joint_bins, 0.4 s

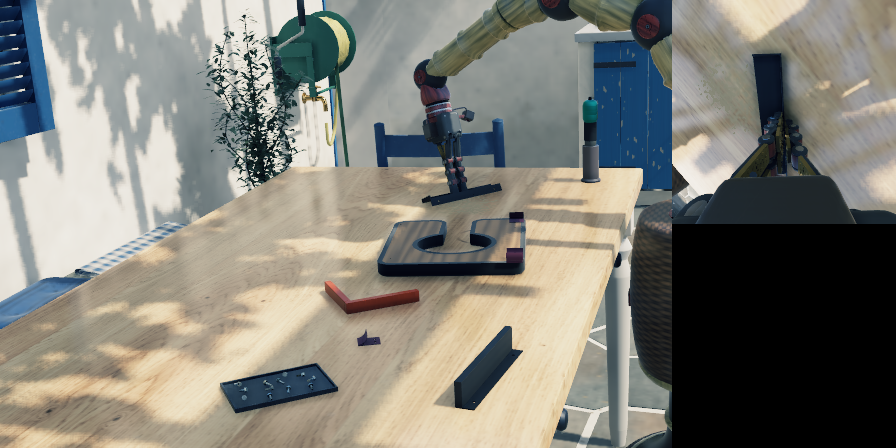R joints 22 33 31 58 6 76 -75, 629 -214 20, -24 20 -95, 73 -60 -31, 1. Torso joints 45. Base. Camera 6 2071 591, 37 -89 -26, -93 -36 -8

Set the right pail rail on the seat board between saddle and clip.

128 127 127 128 128 130 128 0 128 128 128 128
